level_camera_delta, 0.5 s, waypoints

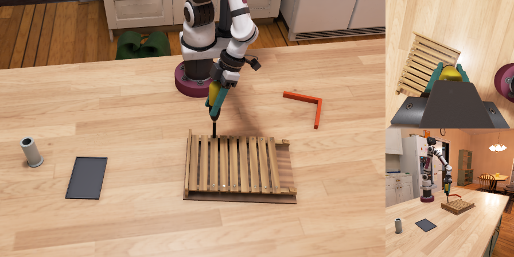R 54 833 849, -32 93 -19, -28 10 95, 34. Camera 995, 0 74 68, 100 0 0

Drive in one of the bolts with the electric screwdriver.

R503502489511500502490
